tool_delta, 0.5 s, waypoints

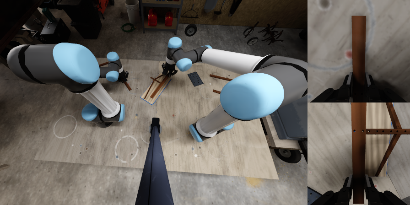R 121 697 536, 0 100 0, -83 0 56, 23. L -282 814 554, 0 100 0, -81 0 -58, 23. Camera 839, 0 93 37, 100 0 0

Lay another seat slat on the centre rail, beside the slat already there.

R500500500500500500515 L500500501500500500491
